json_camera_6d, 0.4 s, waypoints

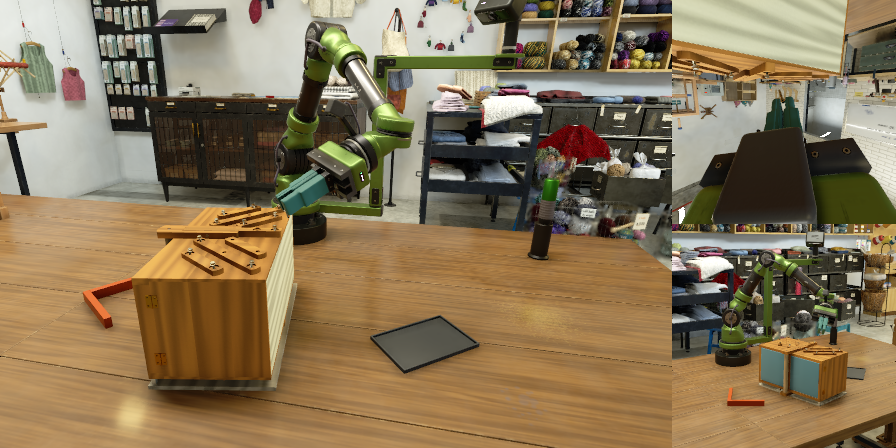R -72 -34 616, -78 56 -29, 58 45 -68, 6. Camera 400, 1 -95 -33
{"arm": {"position": [-0.072, -0.034, 0.616], "rotation": [0.247, 0.698, 0.672, 0.578, 0.451, -0.681], "gripper": 0.006}}

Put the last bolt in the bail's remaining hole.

{"arm": {"position": [-0.118, -0.035, 0.629], "rotation": [0.256, 0.849, 0.463, 0.501, 0.293, -0.814], "gripper": 0.000}}
